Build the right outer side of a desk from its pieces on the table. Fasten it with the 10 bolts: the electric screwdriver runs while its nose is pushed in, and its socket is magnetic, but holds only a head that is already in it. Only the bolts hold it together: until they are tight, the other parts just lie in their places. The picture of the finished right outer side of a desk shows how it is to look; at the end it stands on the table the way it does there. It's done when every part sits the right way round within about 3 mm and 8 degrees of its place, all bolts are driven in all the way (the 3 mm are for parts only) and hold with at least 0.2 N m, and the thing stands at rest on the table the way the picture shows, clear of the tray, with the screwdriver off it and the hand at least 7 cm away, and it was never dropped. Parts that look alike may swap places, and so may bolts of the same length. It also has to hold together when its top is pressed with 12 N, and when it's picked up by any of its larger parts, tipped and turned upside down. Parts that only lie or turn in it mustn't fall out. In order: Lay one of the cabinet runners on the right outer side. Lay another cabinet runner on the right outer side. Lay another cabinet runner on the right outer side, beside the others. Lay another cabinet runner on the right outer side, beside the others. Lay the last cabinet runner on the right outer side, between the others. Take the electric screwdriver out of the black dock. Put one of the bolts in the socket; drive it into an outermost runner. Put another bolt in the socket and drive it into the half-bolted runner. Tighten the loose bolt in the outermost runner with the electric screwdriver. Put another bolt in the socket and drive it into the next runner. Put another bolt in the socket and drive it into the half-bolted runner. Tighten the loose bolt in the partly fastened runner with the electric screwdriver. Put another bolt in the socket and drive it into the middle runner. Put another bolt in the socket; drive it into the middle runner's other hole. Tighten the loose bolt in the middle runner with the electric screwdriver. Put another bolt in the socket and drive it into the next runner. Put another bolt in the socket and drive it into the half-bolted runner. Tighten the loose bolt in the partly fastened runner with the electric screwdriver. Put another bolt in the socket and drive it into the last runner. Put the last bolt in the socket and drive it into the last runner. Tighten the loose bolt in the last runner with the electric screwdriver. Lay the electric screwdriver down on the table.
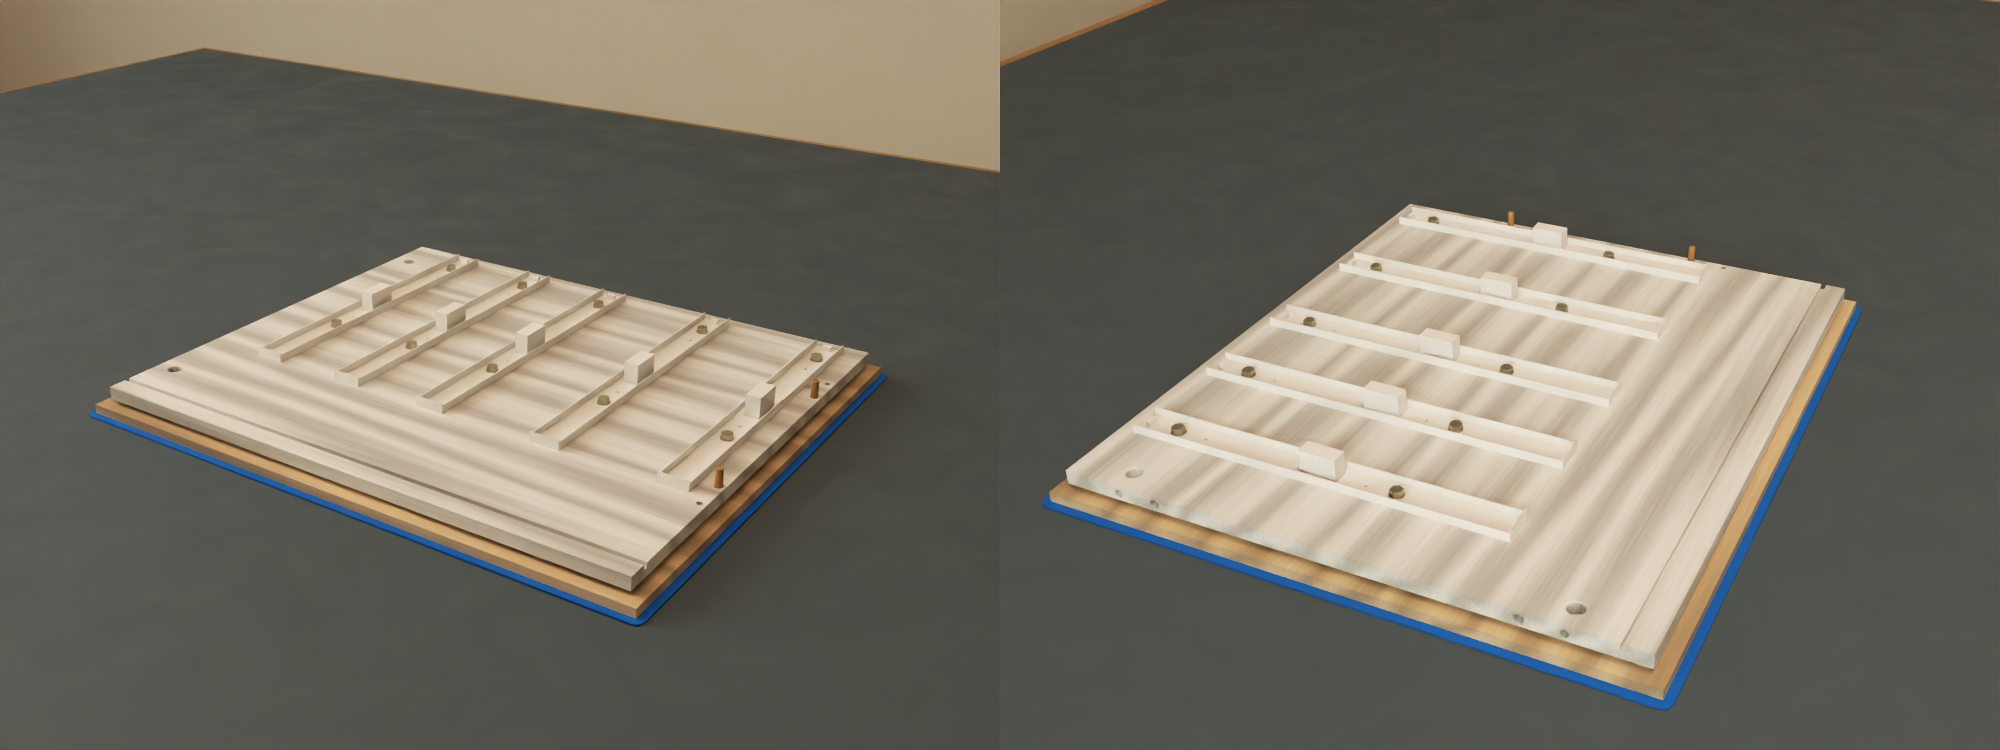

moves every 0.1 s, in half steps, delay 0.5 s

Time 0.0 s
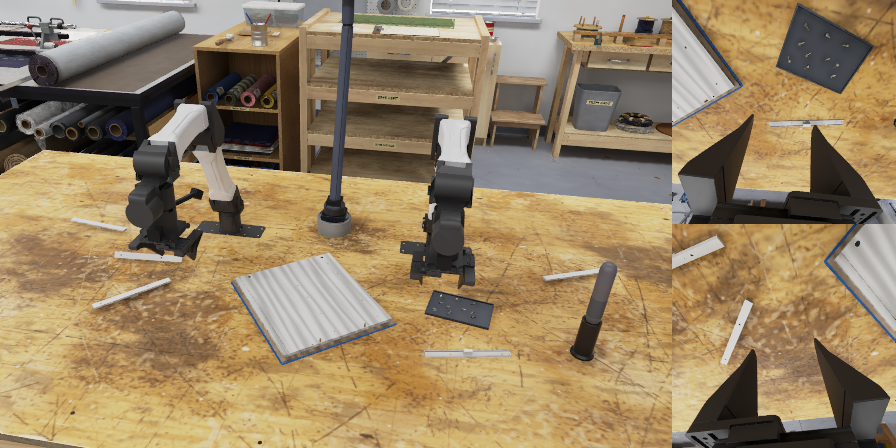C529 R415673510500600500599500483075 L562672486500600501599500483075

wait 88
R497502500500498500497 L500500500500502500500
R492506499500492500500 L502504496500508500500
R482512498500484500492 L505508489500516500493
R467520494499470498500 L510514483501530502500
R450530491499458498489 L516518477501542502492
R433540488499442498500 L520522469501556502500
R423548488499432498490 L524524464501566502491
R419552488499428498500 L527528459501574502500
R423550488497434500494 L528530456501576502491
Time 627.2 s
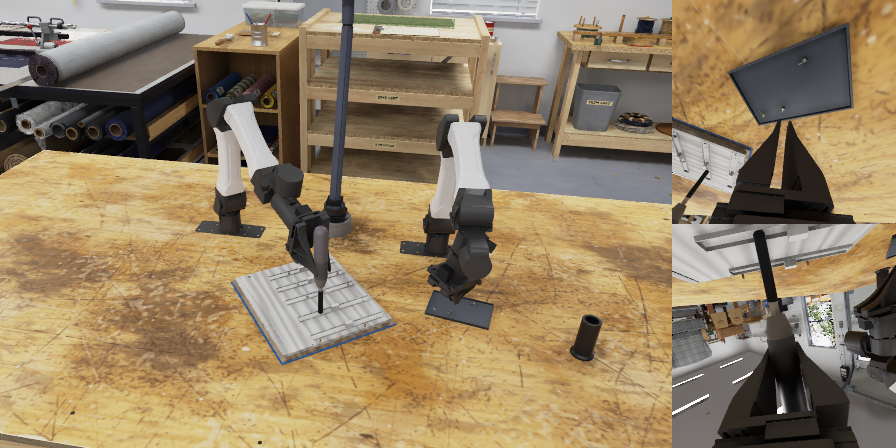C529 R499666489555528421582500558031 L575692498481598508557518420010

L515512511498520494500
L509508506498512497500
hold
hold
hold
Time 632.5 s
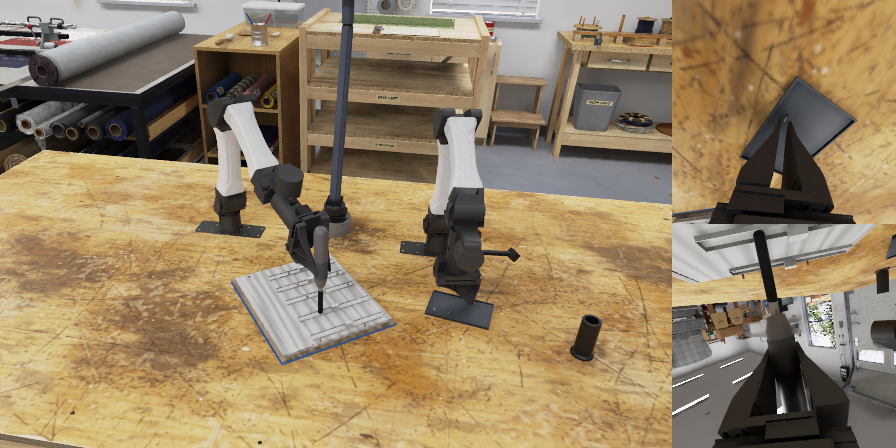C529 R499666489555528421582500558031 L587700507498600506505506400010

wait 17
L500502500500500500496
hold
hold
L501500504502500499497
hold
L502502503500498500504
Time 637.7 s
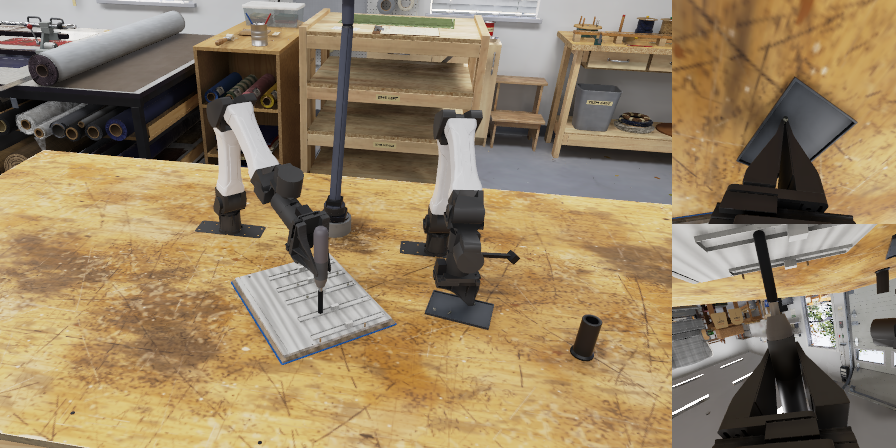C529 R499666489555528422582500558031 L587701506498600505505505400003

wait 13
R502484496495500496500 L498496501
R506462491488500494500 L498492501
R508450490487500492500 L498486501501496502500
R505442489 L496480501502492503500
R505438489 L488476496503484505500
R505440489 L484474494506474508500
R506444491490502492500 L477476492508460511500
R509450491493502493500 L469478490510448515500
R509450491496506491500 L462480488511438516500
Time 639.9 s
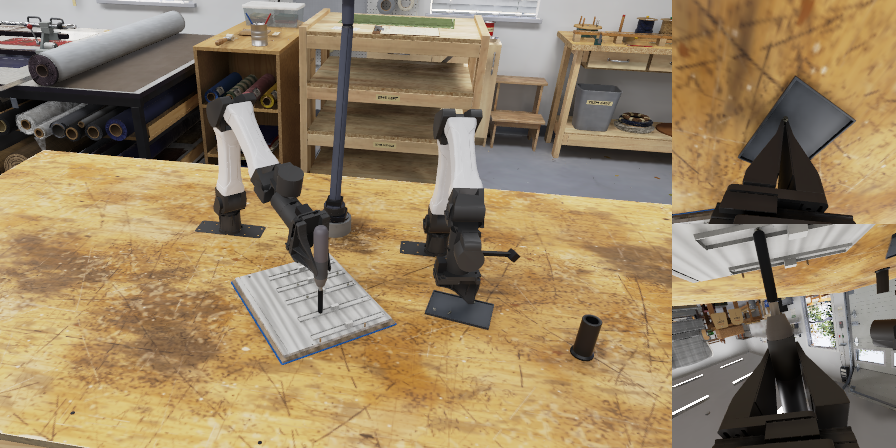C529 R499664489555528421582500558031 L586699506498600505506505400003

R514448495500512490500 L459482487515434519500
R522446500504518485500 L456486487518434519500
R527446503507524483500 L455488488520432518500
R531446505508532477500 L455486488521432517500
R536448509508538473500 L455486488524432517500
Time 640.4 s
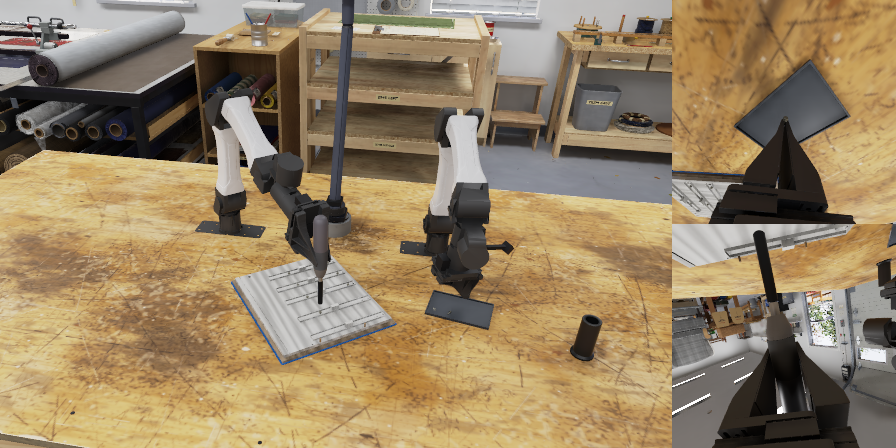C529 R499659489555528421582500557031 L581694505487599509534513407003

R537452511507542471500 L453486489527434518500
R536454514504542471500 L453486492531436517500
R536454514500544468500 L451486493534436518500
R535454515497542468500 L451486493536438516500
R535454515494542467500 L451486493538438515500
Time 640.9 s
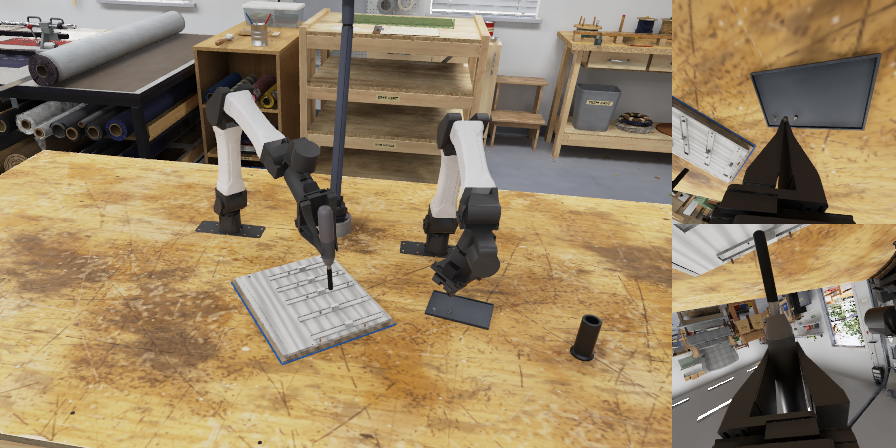C529 R503654491542535416591487540031 L571690502468594511573532440003

R534456513490542468500 L453486492539438517500
R532460512487540470500 L454486493540440516500
R531466510485536471500 L453488496543442516500
R529472507484528474500 L453488499547444516500
R525476504485522479500 L454486500550444516500
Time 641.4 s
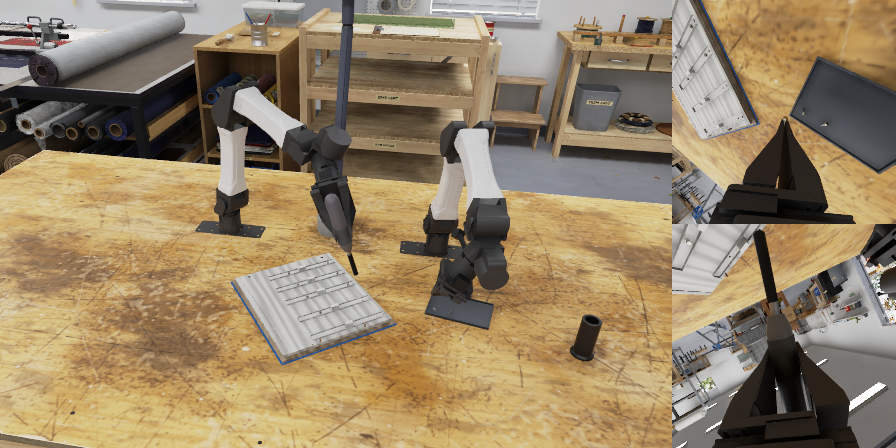C529 R510649497518537409595469507031 L560687500449585513585552494003

R519480499487516482500 L452484502550446516500
R512482496 L453486503550450516500
R508484494490508490500 L456484504547456516500
R504482492491506491500 L459482507544462513500
L463480506534470510500
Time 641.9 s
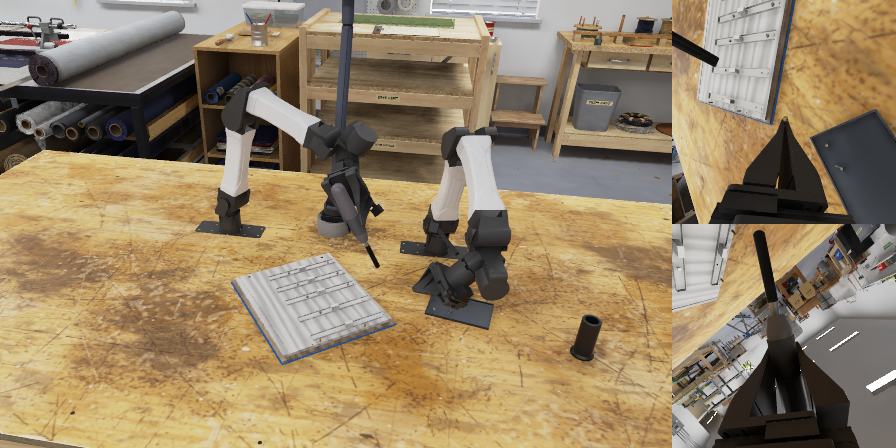C529 R516646501499531405588454485031 L549684499433573512568553551003

L472480505525478507500
L480482502516486506500
L487486502509494503500
L491490501
hold
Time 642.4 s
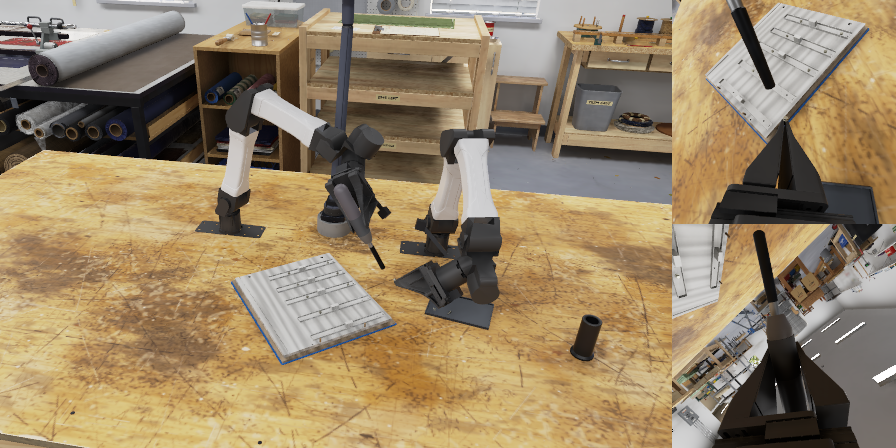C529 R518646501496529404585451482031 L539680500421560511537533587003

hold
L500498500
hold
hold
hold
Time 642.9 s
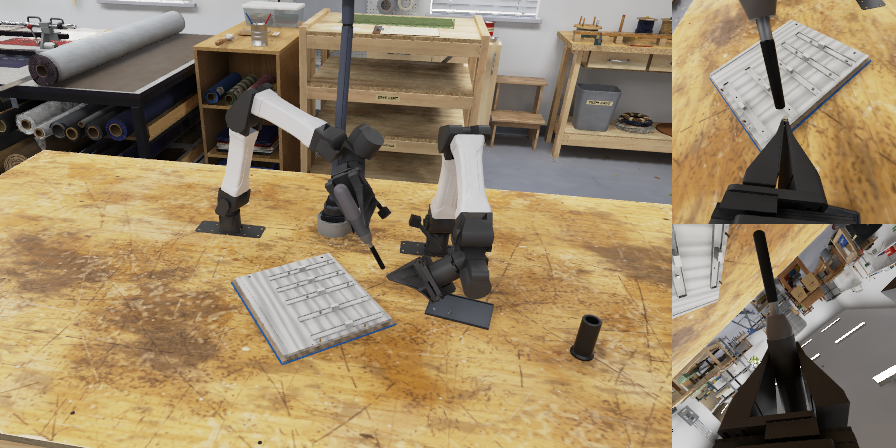C529 R518646501496529404585451482031 L535677501418557510529525592003

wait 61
L496490501500498497500
L490482500498498494500
R504480495 L488480501
R505482497494502492500 L491484501
R505484497 L494490502501500502500
R505486497 L496492501
R505488497496502491500 L494492499502498503500
R508488497497500492500 L496494498
L496494498
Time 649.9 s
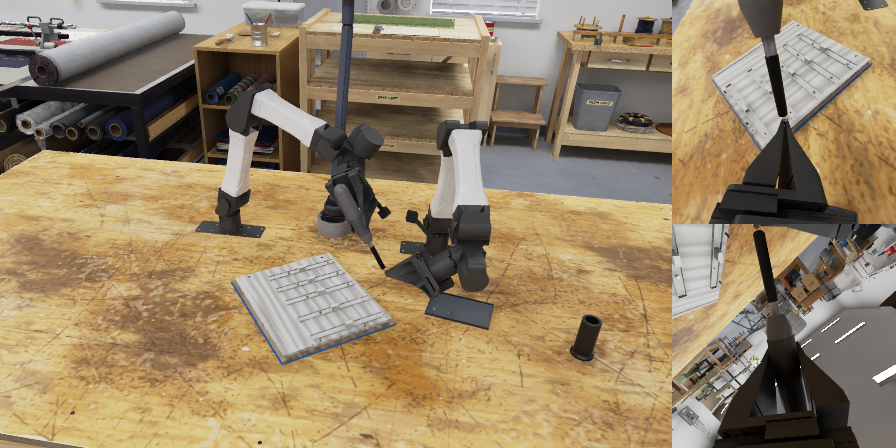C529 R518646502496528404585451482031 L534675501420559509529525593003

R506490498 L496494498
R509488499497498492500 L498494497
R512488496
R510488498 L497492500509494503500
R509490499 L497494500522488500500
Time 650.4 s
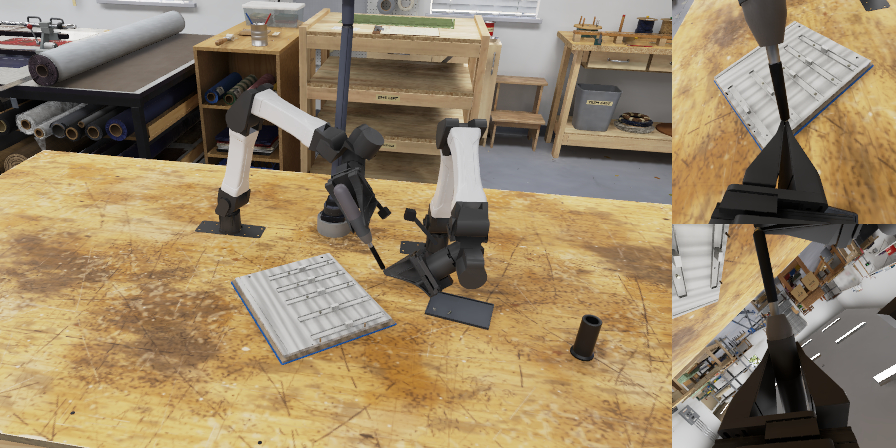C529 R518647502496529404585451482031 L533674500420559509529525593003

L498494501530484498500
R510488498 L501494502533482499500
R509486499496500491500 L500492503534482500500
R508486497 L498492501533484499500
R507484495490488492500 L497492502524488500500
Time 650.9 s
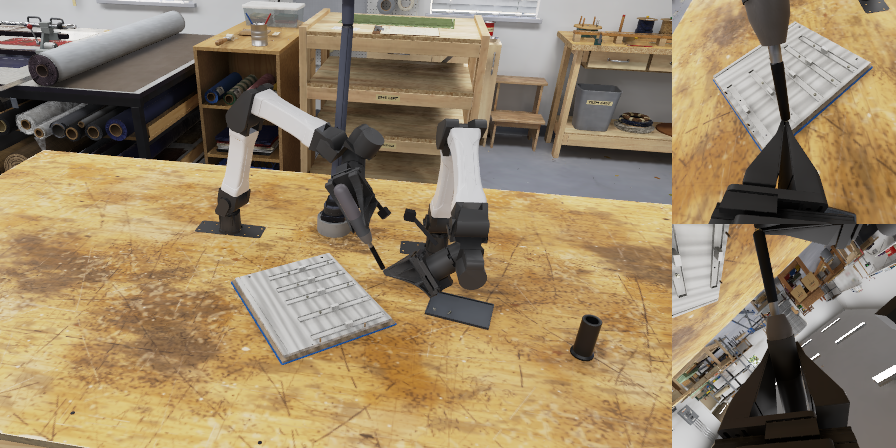C529 R518646501496528404586452482031 L533674500420559510527521594003

R508480494481474494500
R512478496475464496500
R510474498471462496500
R509474499471460496500
R510472500471460496500
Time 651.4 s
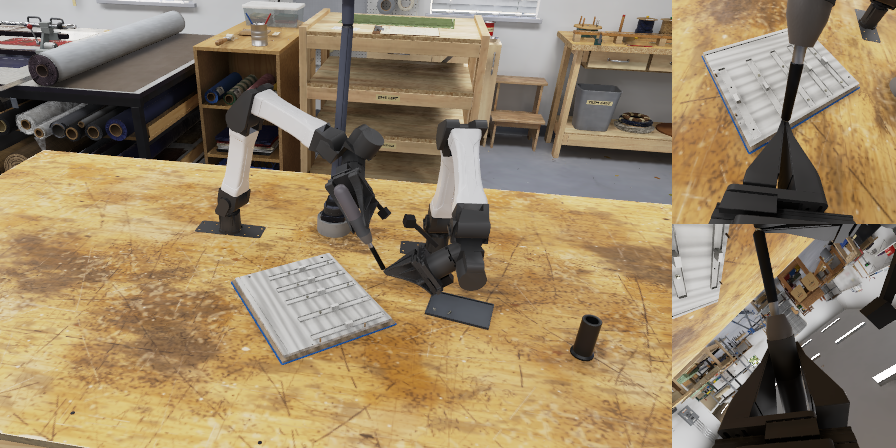C529 R518647501496528404585451482031 L534674501421560515516496599002

R511472502471460496500
R508472501471462496500
R507470503471462496500
R506470505471460496500 L497492500
R506472505469460497500
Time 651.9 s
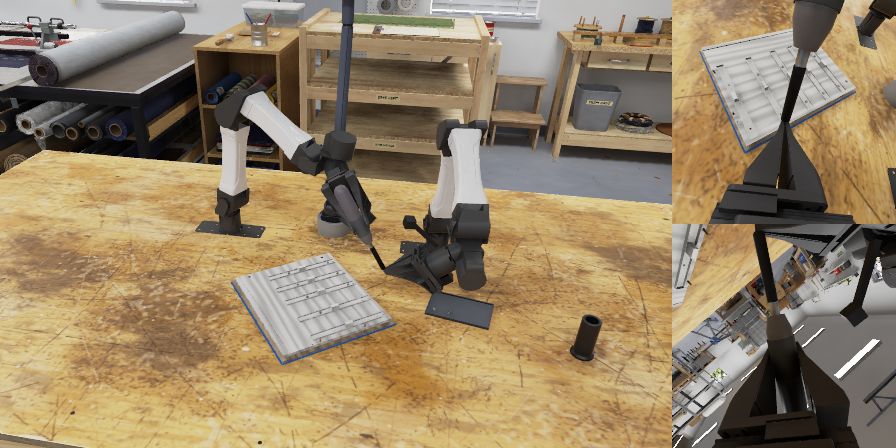C529 R519646501524512404587453515031 L534674501421559515514493599002

R505476507469462497500
R503476505469462497500
R502476503470462499500
R503476505470462499500
R501476504472464498500
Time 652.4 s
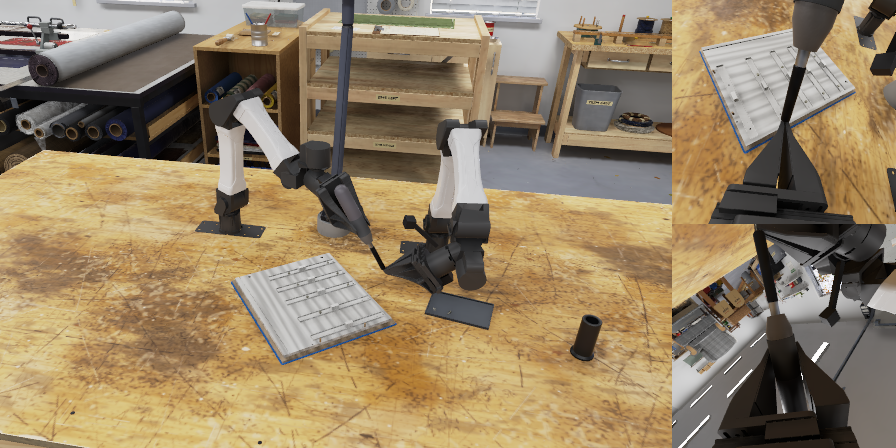C529 R520645502552497415578462549031 L534674501421559515514493599002

R500478503485484496500 L497492500
R501478502500510493500 L496490501
R500480500510528490500
R500480497516536489500
R500480497519536489500
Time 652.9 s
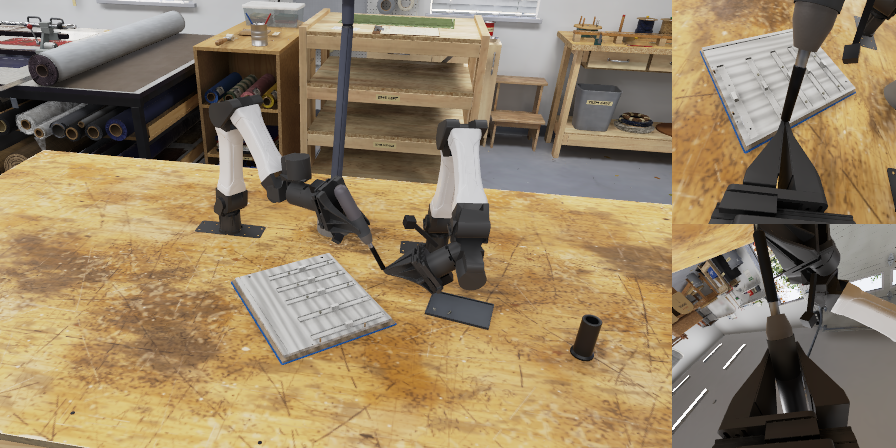C529 R521645503576485436560476577031 L534674501421559515514493599002

R500480497519536489500
R499474498506522488500 L498494501
R498464497493506490500 L500500500501500502500
R500456497486498488500 L501504502499500498500
R500448497485498486500 L504508502499502496500
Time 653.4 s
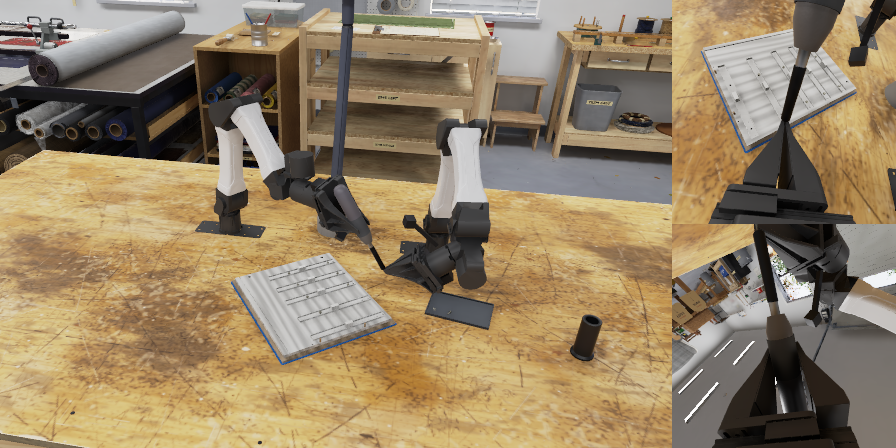C529 R521645503566488426568469566031 L534674501421560515514493599002

R500446497486500483500 L506510501
R500446497
hold
hold
hold
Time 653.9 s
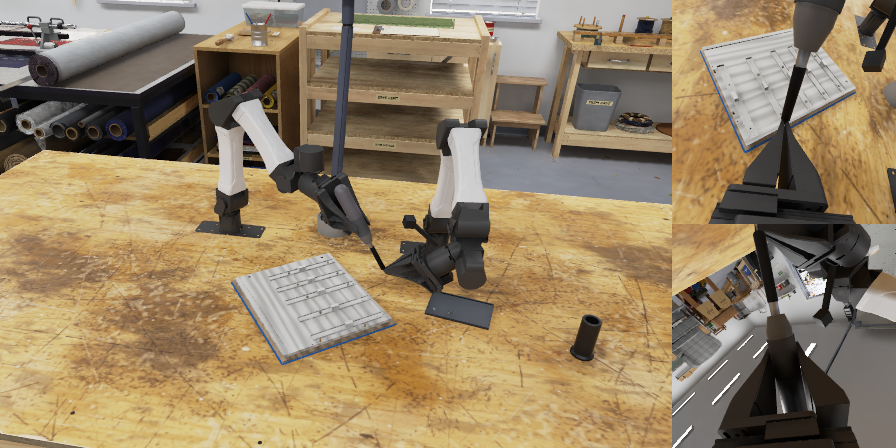C529 R520645502557493418576465555031 L534674501421560515514493599003

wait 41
L504508502499500496507
hold
hold
hold
L503504500
L506504498499502498500
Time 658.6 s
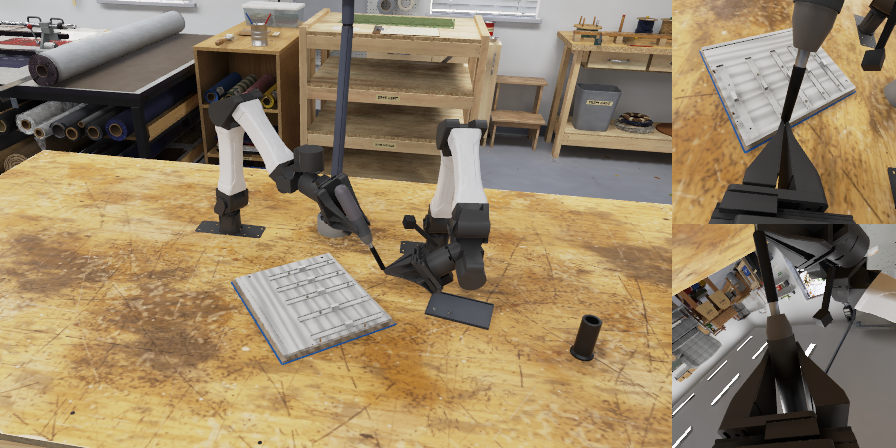C529 R520645502557493418575465555031 L534674501421560515514493599006

R500450497488500486500 L509506499
R502454496489498491500 L513512498499500498500
R505466494490496500500 L514516500
R511478492494494509500 L516518499
R516484489495492518500 L514518500499500498500
R520492486498488526500 L512518499
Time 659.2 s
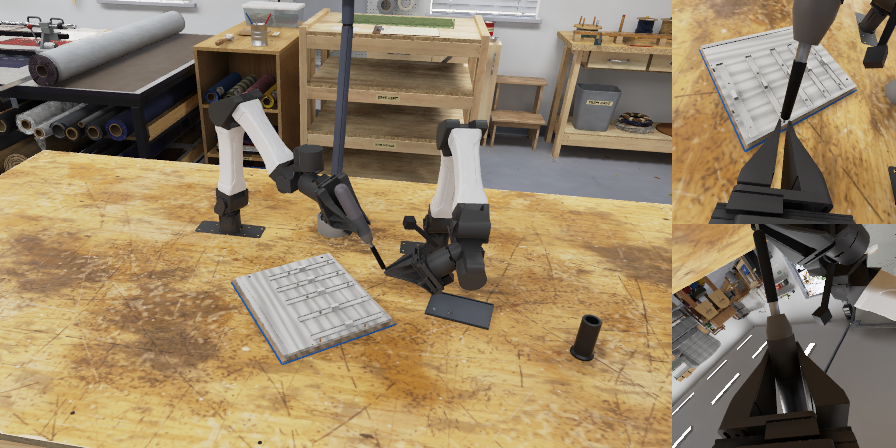C529 R520644502557492418575464556031 L535675501422560515514494599009

R521500485500486532500 L506514501
R525504483502482535500 L503510500
R526506482502480535500
R528508481503480532500
R526510482504482527500
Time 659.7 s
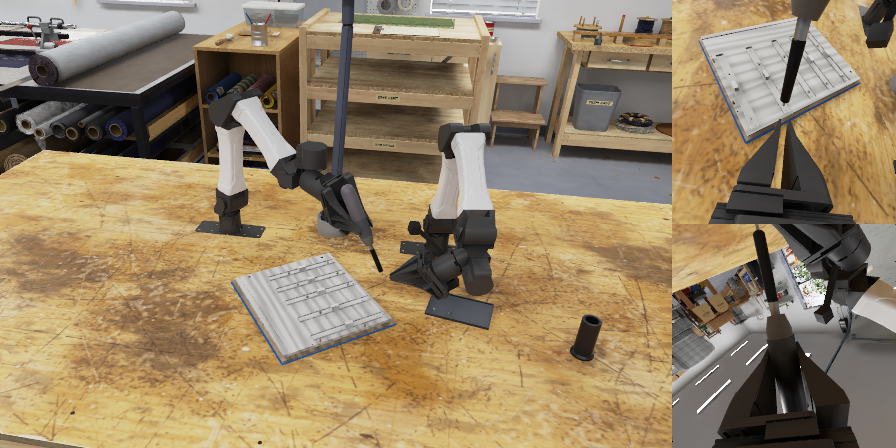C529 R522646500561502421577474559031 L538678501422561514514494599009

R525510483502484520500
R521508488499488513500
R519506489496490505500
R515500490494494499500
R515492490
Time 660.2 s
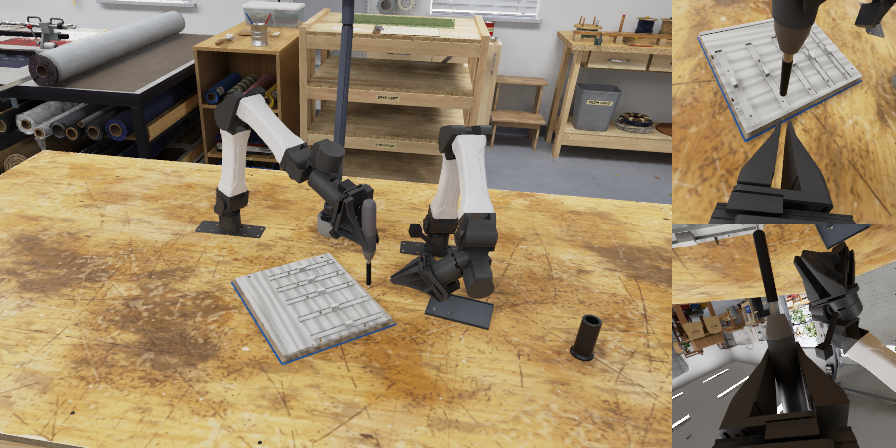C529 R526654498567531432572494569031 L538680501422561514514494599009

R512484489
hold
R510476490
hold
hold
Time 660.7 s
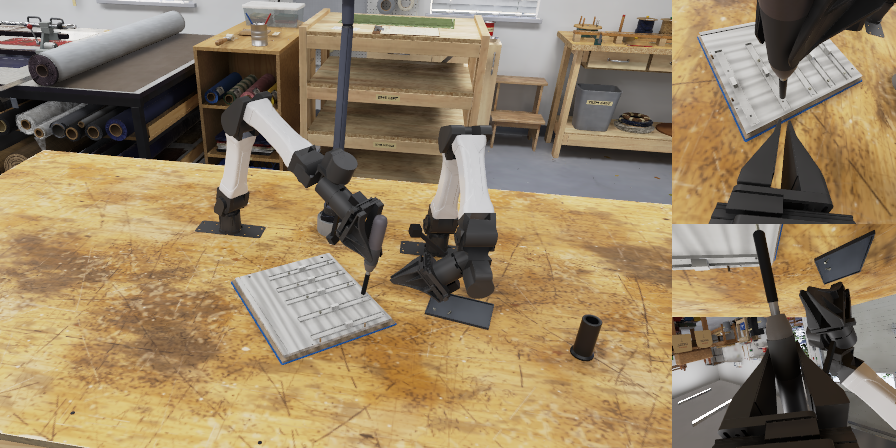C529 R528662498567544440567499575031 L538680501422561514514494599009

hold
hold
hold
hold
hold
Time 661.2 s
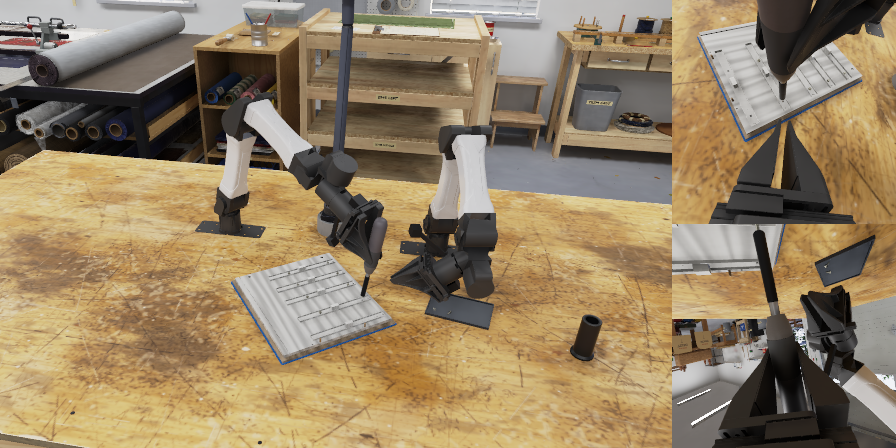C529 R528663498567544440567499575031 L538680501422561514514494599009

hold
hold
hold
hold
hold
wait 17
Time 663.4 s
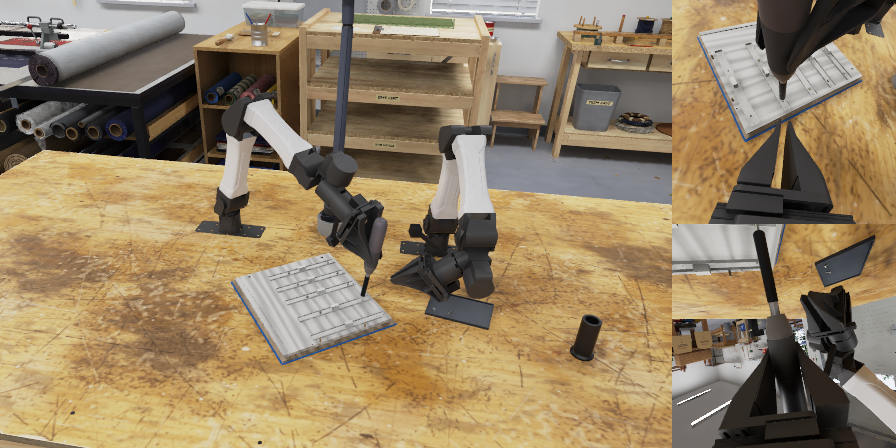C529 R528663498567544440567499575031 L538680501422561514514494599009

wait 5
R512476489
R516478491490500492500
R516480491
R515480490
R514478488
R514478488
R509478489
R508474490
R507476493
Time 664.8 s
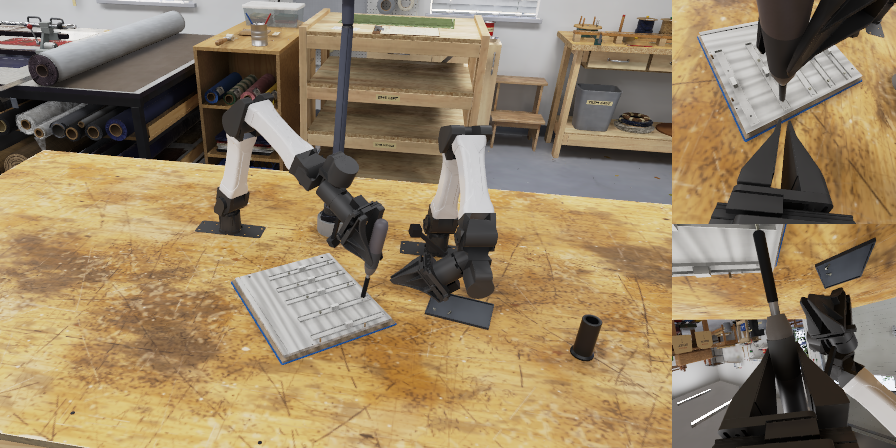C529 R529664498567544440567500575031 L538680501422561514514494599009

R505480494493500493500
R505484494494500495500
R507488493
R507488493
R506488491495500496500
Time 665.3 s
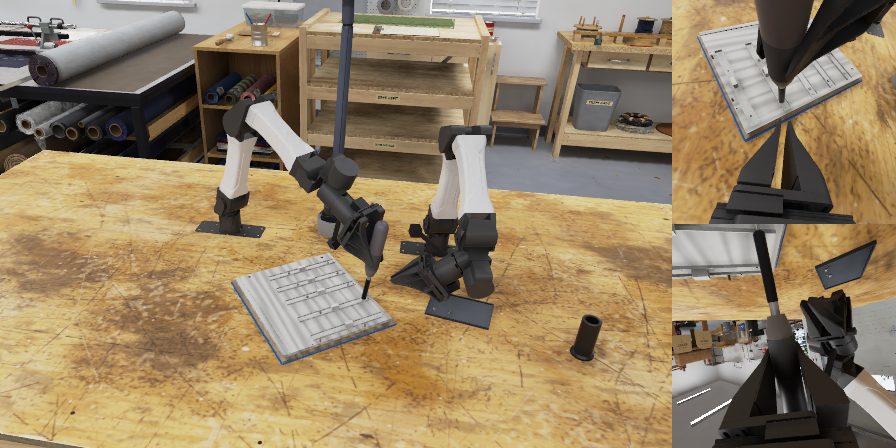C529 R529665498567544440567500575031 L538680501422561514513494599009

hold
R507486493
R503484498491502491500
R493478505486502483500
R483478514480502478500
